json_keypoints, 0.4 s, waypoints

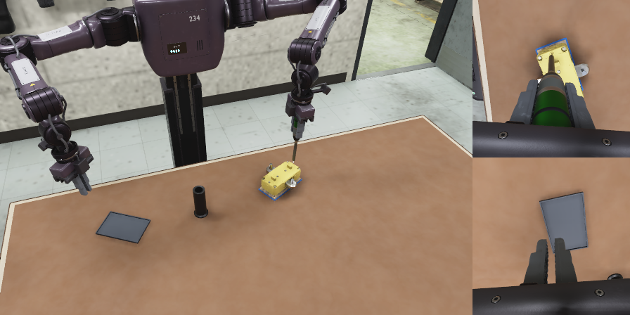R 470 -400 942, 9 11 -99, -77 64 0, 8. L 438 291 967, -1 -2 -100, 100 0 -1, 29. Base. Camera 1359 -214 1736, -72 23 -65, 31 95 -1
{"right": {"points": [459.5, -412.8, 1060.8, 481.0, -408.4, 942.0, 459.8, -390.6, 942.0]}, "left": {"points": [439.5, 293.4, 1087.2, 463.1, 290.6, 967.0, 413.7, 290.7, 967.4]}, "base": [0.0, 0.0, 0.000]}

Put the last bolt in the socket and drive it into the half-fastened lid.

{"right": {"points": [460.3, -413.4, 1061.1, 482.2, -409.3, 942.4, 460.1, -390.8, 942.4]}, "left": {"points": [441.4, 292.9, 1079.2, 450.3, 290.0, 959.1, 430.3, 290.0, 959.3]}, "base": [0.0, 0.2, 0.000]}
